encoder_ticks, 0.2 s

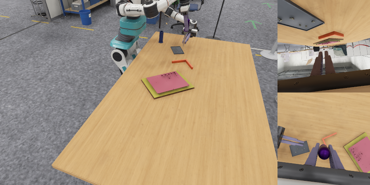R joints 101 33 -82 93 87 -96 60, 533 -142 285, 26 1 -97, 0 -100 -1, 32. L joints 54 26 -62 61 132 -68 90, 520 -8 116, -13 -95 -29, 99 -13 -3, 8. Torso joints 339. Base. Camera 647 -1538 783, -26 72 -64, 94 34 0
3201,2422,1119,3112,3042,952,2733,32,2660,2348,1341,2737,3555,1271,3070,8,339,0,0,2048

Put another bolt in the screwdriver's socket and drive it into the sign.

3188,2472,1123,3135,3036,955,2705,0,2690,2405,1291,2849,3484,1329,3181,9,340,0,0,2048
